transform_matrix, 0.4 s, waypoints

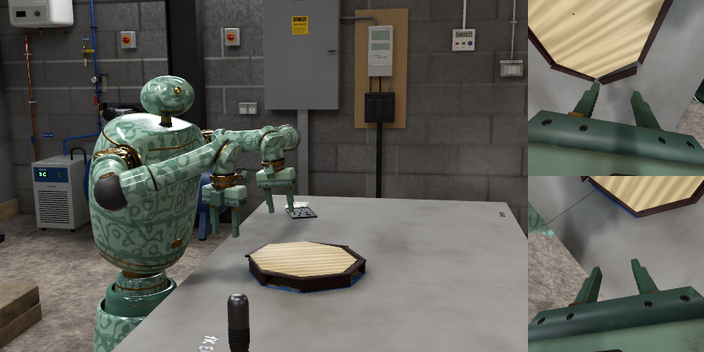R 526 -275 920, 1 -1 -100, 100 0 1, 50. L 532 35 911, 11 9 -99, -99 -9 -12, 54. Base. Camera 1374 -1616 1373, -47 86 -19, 88 47 -2
right matrix: 0.003 1.000 0.008 0.526 1.000 -0.003 -0.006 -0.275 -0.006 0.008 -1.000 0.920; gripper: 0.050
left matrix: 0.102 -0.989 0.110 0.532 -0.991 -0.092 0.095 0.035 -0.084 -0.119 -0.989 0.911; gripper: 0.054
base: 0.000 0.000 0.000

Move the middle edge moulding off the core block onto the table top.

right matrix: 0.002 1.000 -0.005 0.453 1.000 -0.002 -0.003 -0.295 -0.003 -0.005 -1.000 0.929
left matrix: -0.351 -0.915 0.198 0.523 -0.912 0.382 0.148 0.022 -0.211 -0.129 -0.969 0.907
